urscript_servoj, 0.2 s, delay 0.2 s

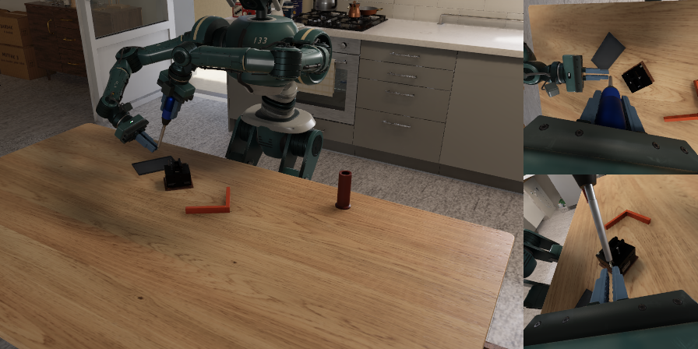R joints 66 57 -87 91 -43 61 -86, 433 -159 870, -16 82 -56, 99 15 -7, 8. L joints 101 18 -93 96 -75 66 -103, 430 -72 1015, 1 -41 -91, -1 91 -41, 34. Torso joints 372. Base. Camera 1499 1044 1551, -73 -52 -45, -58 82 0
servoj([1.1597, 0.9965, -1.5122, 1.5859, -0.7578, 1.0680, -1.5040]) # right
rq_move(237) # right
servoj([1.7598, 0.3077, -1.6179, 1.6723, -1.3009, 1.1461, -1.7952]) # left
rq_move(175) # left
set_torso([0.372])
set_base([0.000, 0.000, 0.0000])

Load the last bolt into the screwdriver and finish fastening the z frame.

servoj([1.1926, 0.8551, -1.5430, 1.5822, -0.8846, 0.9638, -1.4101]) # right
rq_move(235) # right
servoj([1.8309, 0.0429, -1.7445, 1.3177, -1.2665, 1.4454, -1.9014]) # left
rq_move(255) # left
